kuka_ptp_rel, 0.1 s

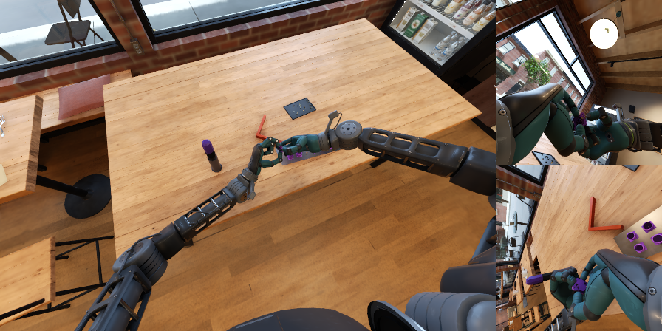R joints 78 74 -105 106 153 -36 40, 474 -194 180, -19 98 -2, 64 11 -76, 14, tips 17 26 106, 17 67 107, 7 43 70, -10 41 62. L joints 36 10 -77 77 54 38 41, 482 -208 178, 8 -99 7, -76 -11 -64, 9, tips 17 -30 107, 18 -62 107, 7 -45 63, -10 -43 56. Torso joints 323. Base. Head -15 66. Camera 218 -15 704, 40 -10 -91, -25 -97 0

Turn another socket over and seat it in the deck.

R: GRIP(10.1)
R: SET_thumb({thumb_x 0.0, thumb_y 5.6, thumb_z 0.0})
R: SET_index({index_x 0.0, index_y -4.1, index_z 0.0})
L: GRIP(0.0)
L: SET_thumb({thumb_x 0.4, thumb_y 0.0, thumb_z 1.0})
